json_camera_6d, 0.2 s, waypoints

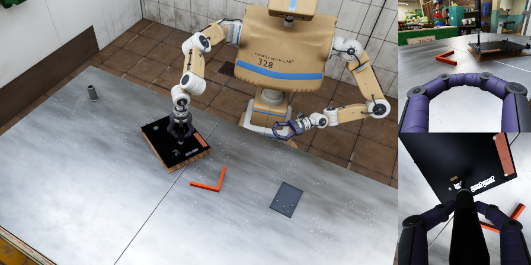R -78 11 1452, -3 64 77, 100 -2 6, 22, tips 0 -19 145, 0 20 146. L 341 5 1545, -95 26 -19, -32 -71 62, 0, tips 0 6 130, 0 -4 130. Base. Camera 1270, 0 -66 -75
{"right": {"position": [-0.078, 0.011, 1.452], "rotation": [-0.053, -0.772, 0.634, 0.998, -0.019, 0.061], "gripper": 0.022, "thumb": [0.000, -0.019, 0.145], "index": [0.000, 0.020, 0.146]}, "left": {"position": [0.341, 0.005, 1.545], "rotation": [-0.030, -0.652, -0.758, -0.325, -0.711, 0.624], "gripper": 0.000, "thumb": [0.000, 0.006, 0.130], "index": [0.000, -0.004, 0.130]}, "base": [0.000, 0.000, 0.000]}

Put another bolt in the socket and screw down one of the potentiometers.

{"right": {"position": [-0.091, 0.001, 1.448], "rotation": [-0.055, -0.749, 0.660, 0.997, -0.076, -0.002], "gripper": 0.008, "thumb": [0.000, 0.010, 0.131], "index": [0.000, -0.021, 0.122]}, "left": {"position": [0.340, 0.005, 1.545], "rotation": [-0.036, -0.651, -0.758, -0.315, -0.712, 0.627], "gripper": 0.000, "thumb": [0.000, 0.001, 0.127], "index": [0.000, 0.003, 0.126]}, "base": [0.000, 0.000, 0.000]}
